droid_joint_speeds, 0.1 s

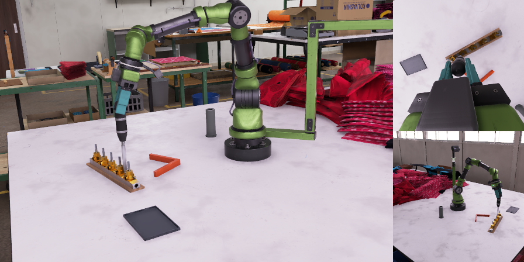R joints -12 21 -65 96 5 66 -26, 351 -302 240, 21 -25 -94, -76 -65 0, 33. Camera 1451 399 540, -89 -36 -29, -37 93 -4

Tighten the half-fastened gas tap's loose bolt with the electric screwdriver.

[0.01, 0.01, 0.01, 0.03, 0.03, -0.04, 0.00, 1.00]
